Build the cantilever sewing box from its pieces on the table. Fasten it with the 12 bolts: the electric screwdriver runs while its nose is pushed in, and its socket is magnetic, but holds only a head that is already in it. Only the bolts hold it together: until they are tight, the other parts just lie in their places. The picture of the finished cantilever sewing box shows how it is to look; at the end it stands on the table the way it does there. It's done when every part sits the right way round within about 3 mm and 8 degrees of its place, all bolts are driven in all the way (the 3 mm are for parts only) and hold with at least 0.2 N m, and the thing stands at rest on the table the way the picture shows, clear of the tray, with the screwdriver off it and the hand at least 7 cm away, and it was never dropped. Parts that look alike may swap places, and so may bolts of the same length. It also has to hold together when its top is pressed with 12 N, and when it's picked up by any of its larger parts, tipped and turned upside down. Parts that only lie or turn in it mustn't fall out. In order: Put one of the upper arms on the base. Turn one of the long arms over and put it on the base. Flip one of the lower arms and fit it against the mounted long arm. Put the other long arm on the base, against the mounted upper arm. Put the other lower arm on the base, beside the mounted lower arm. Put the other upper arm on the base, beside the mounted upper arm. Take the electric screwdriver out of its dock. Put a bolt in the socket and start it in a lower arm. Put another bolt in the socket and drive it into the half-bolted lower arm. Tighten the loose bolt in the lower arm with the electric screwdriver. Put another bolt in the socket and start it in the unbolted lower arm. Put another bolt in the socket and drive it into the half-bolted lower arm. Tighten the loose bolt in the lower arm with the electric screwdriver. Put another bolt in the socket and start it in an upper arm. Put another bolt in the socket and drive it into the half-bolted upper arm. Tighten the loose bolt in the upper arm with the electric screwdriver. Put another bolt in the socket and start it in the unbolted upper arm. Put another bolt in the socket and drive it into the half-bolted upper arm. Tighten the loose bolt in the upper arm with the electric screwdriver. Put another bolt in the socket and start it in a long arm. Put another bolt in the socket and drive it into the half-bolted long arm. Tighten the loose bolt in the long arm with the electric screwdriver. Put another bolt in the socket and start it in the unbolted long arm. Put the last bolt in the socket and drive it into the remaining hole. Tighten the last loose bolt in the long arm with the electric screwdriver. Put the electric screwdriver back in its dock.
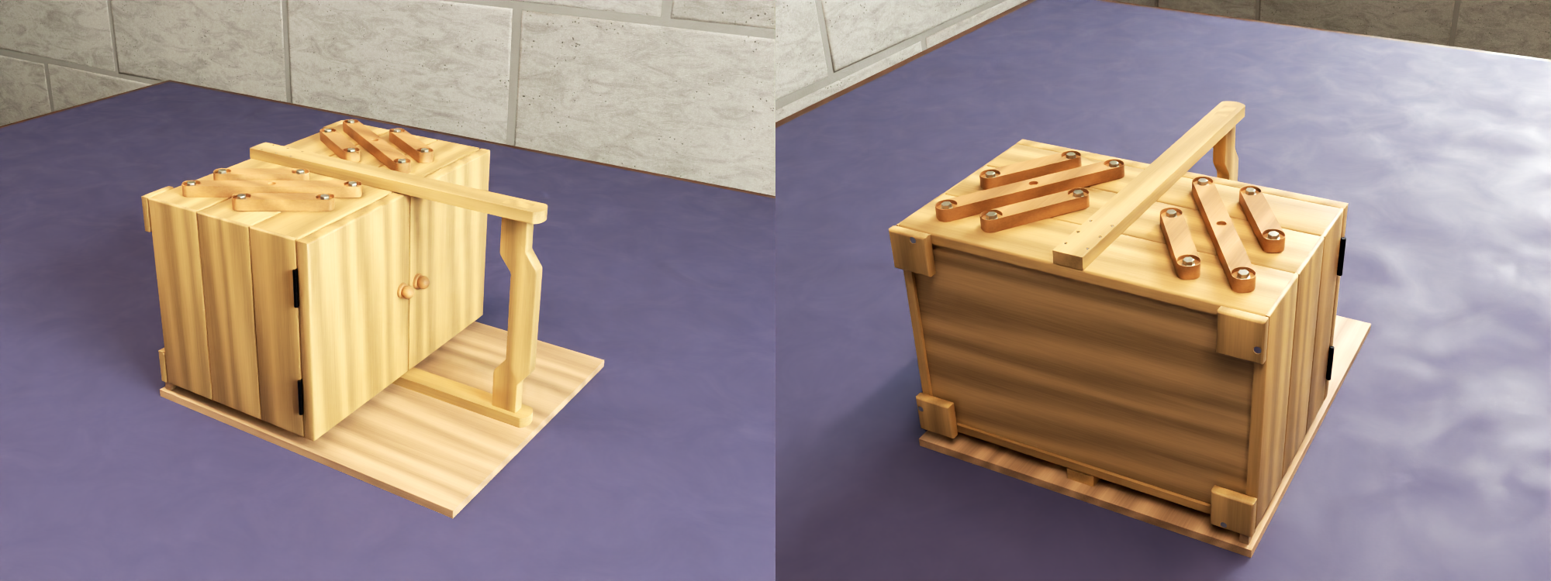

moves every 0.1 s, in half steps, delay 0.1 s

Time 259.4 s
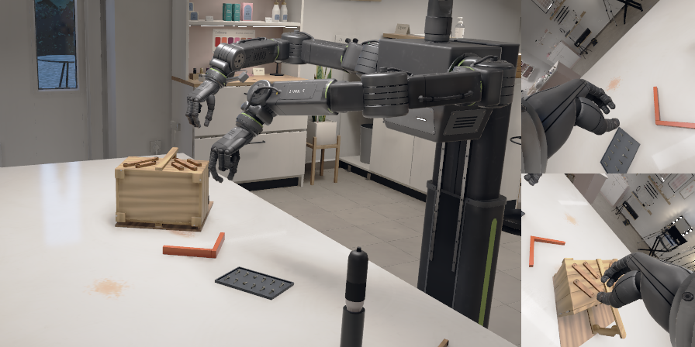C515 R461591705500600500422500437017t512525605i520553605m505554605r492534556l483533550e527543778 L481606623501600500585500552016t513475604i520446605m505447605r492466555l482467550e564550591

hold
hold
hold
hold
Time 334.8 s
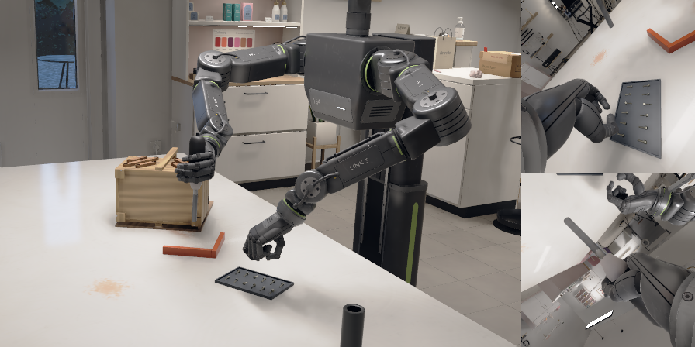C515 R458600600427510432568523431000t513542601i516547604m504532601r489540603l476539591e468556713 L506645588502599513599497513003t515472591i515449592m505464562r492466555l482467550e591560584

L508546526515506507500
L505534520
L504518513504502504500
hold
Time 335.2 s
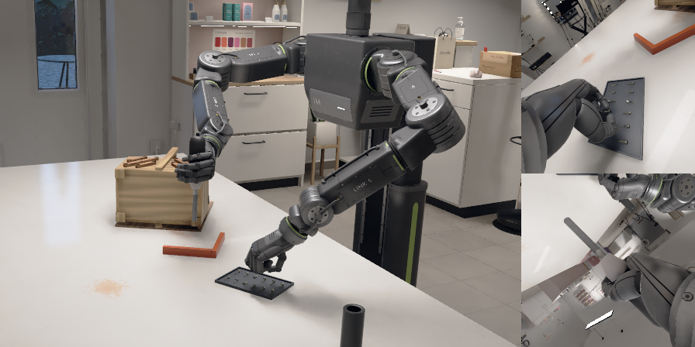C515 R458600600427510432568523431000t513542601i516547604m504532601r489540603l476539591e468556713 L507653592499598521600499509003t515472591i515449592m505464562r492466555l482467550e589563584

hold
hold
hold
hold
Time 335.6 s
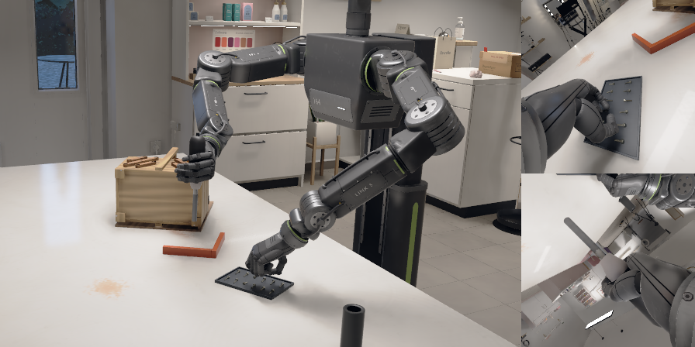C515 R458600600427510432568523431000t513542601i516547604m504532601r489540603l476539591e468556713 L507653592498598522600500508003t515472591i515449592m505464562r492466555l482467550e589564584

hold
hold
Ri500481490
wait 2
Rl501499499
hold
Rl501498499
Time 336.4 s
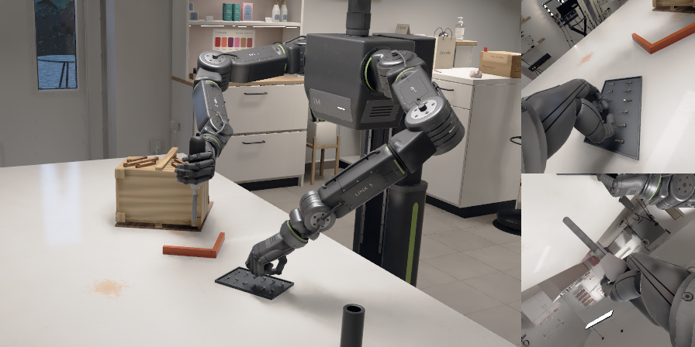C515 R458600600427510432568523431000t514542601i519546603m504533600r489540603l477539590e468556713 L507653592498598522600500508003t515472591i515449592m505464562r492466555l482467550e589564584

hold
Rm500500499
hold
hold
Rm500500501
hold
hold
Rm500501501
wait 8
Rm500501500
Rm500500499
hold
Rm500500501l501499500 L500500506
Rm500500501 L500500508
L500502511500502500500
Rm500501501l501498499 L501502513500504500500
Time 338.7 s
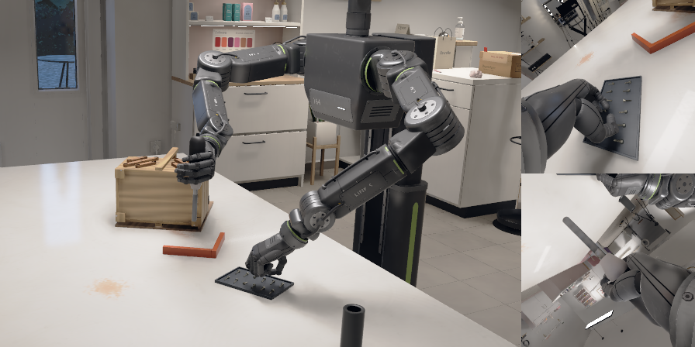C515 R458600600427510432568523431000t514542601i519546603m504532601r489540603l477539591e468556713 L507654593498598522600500508003t515472591i515449592m505464562r492466555l482467550e589564584

L500504514500504500500
L500506514500504500500
L500506514500504500500
Rt504512494m500501500 L501506513500504500500
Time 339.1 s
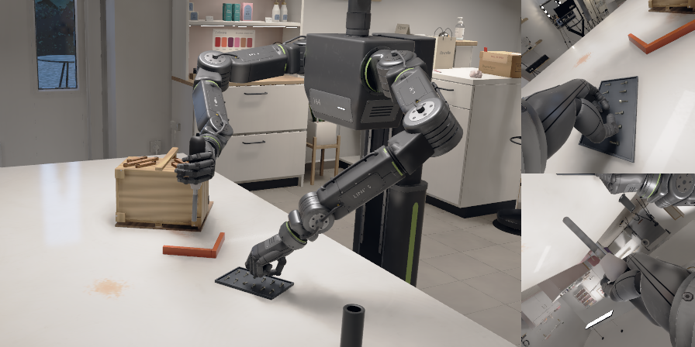C515 R458600600427510432568523431000t514542601i519546603m504532601r489540603l477539590e468556713 L506655594499597522600500506003t515472591i515449592m505464562r492466555l482467550e588565585

L501504513500506500500
L500504514
Rt504512495l501499500 L500504514500504500500
L500504511
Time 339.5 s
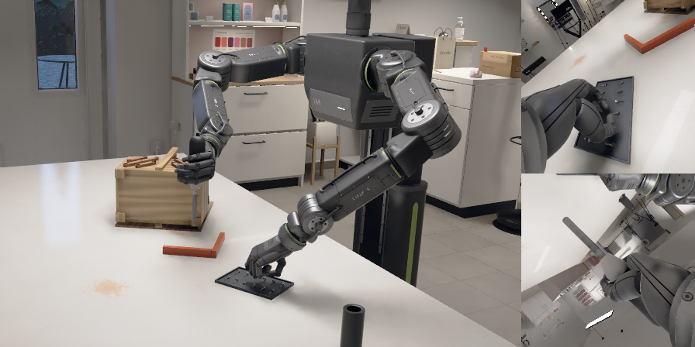C515 R458600600427510432568523431000t514542600i519546603m504533601r489540603l477539590e468556713 L506656596499597522600500503003t515472591i515449592m505464562r492466555l482467550e587566585

L501498504500500500500
L501494504
hold
L501496504
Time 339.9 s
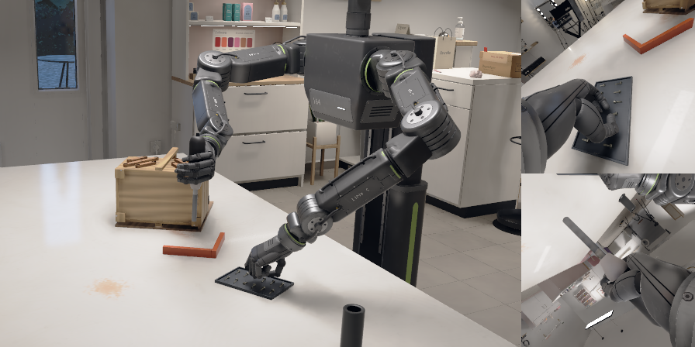C515 R458600600427510432568523431000t514542600i519546603m504533601r489540603l477539590e468556713 L506656596499597523600500503003t515472591i515449592m505464562r492466555l482467550e587566585

Rl502498499
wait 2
L500498506500502500500
L500500506
L500504506
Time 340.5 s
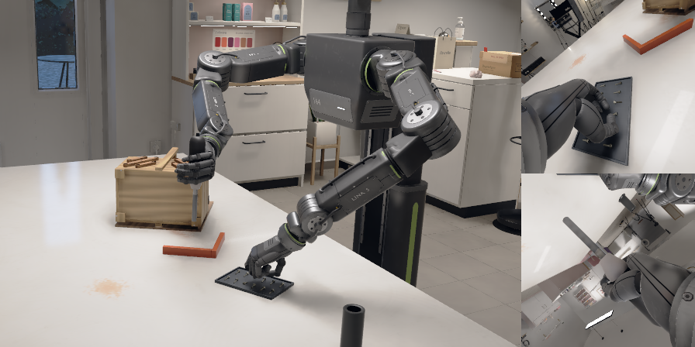C515 R458600600427510432568523431000t514542600i519546603m504533601r489540603l478539590e468556713 L506656597500597523600500502003t515472591i515449592m505464562r492466555l482467550e587566585

L501506504
L501508504
L501510504
L501494504
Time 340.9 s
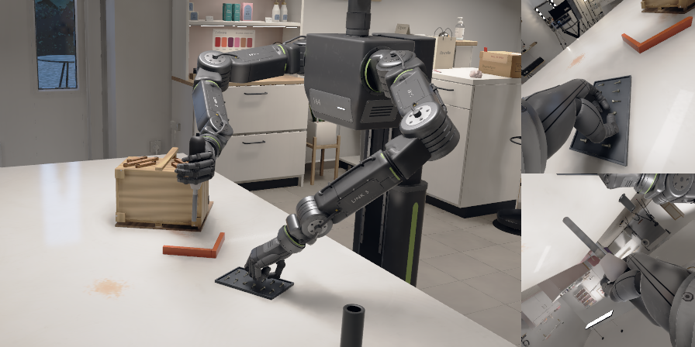C515 R458600600427510432568523431000t514542600i519546603m504533601r489540603l478539590e468556713 L506658597500597523600500502003t515472591i515449592m505464562r492466555l482467550e587567585

hold
hold
hold
hold
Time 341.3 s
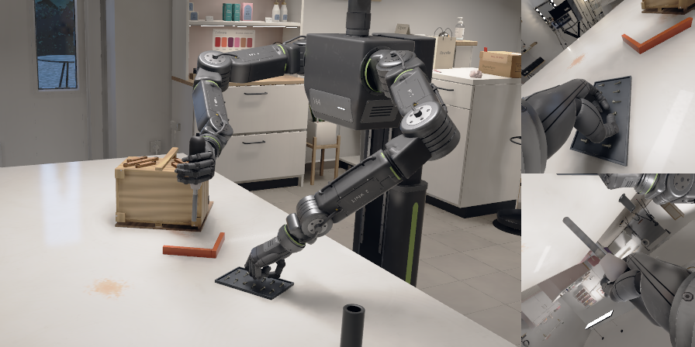C515 R458600600427510432568523431000t514542600i519546603m504533601r489540603l478539590e468556713 L506657597500597523600500502003t515472591i515449592m505464562r492466555l482467550e587567585

hold
Rt505512494 L501500504
L501502504
Rt505512495 L501504504
Rm500499500 L500506506
L498506504
